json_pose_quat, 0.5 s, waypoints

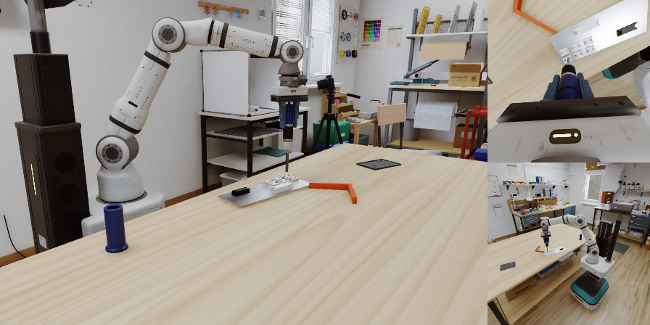R 423 -423 958, 0 0 -100, -89 46 0, 33. Base. Camera -601 -1089 1147, 74 62 -25, 64 -77 0
{"arm": {"position": [0.423, -0.423, 0.958], "rotation": [0.001, -0.519, 0.855, 0.002], "gripper": 0.033}, "base": [0.000, 0.000, 0.000]}

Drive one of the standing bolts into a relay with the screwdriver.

{"arm": {"position": [0.425, -0.414, 0.947], "rotation": [-0.001, -0.519, 0.855, 0.000], "gripper": 0.000}}
